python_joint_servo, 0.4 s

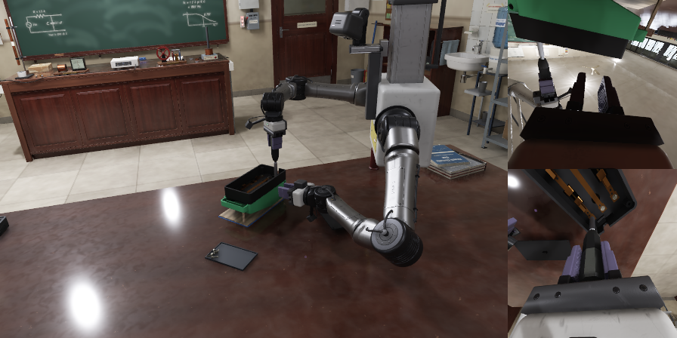R joints 94 16 -87 101 94 -94 53, 465 10 239, 0 -1 -100, 54 -84 1, 29. L joints 4 64 -41 138 -34 -30 -98, 407 204 136, 86 -50 -10, 51 86 0, 24. Torso joints 268. Base. Camera 248 1432 779, 19 -89 -41, -98 -19 -6
right.servo_j([1.635, 0.281, -1.518, 1.770, 1.641, -1.641, 0.921])
right.gripper.move(0.029)
left.servo_j([0.069, 1.112, -0.718, 2.415, -0.589, -0.521, -1.702])
left.gripper.move(0.024)
torso.move(0.268)
base.move(0.000, 0.000, 0.000)

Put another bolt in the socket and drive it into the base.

right.servo_j([1.621, 0.287, -1.525, 1.781, 1.626, -1.624, 0.925])
right.gripper.move(0.000)
left.servo_j([0.066, 1.115, -0.716, 2.419, -0.589, -0.523, -1.701])
torso.move(0.267)
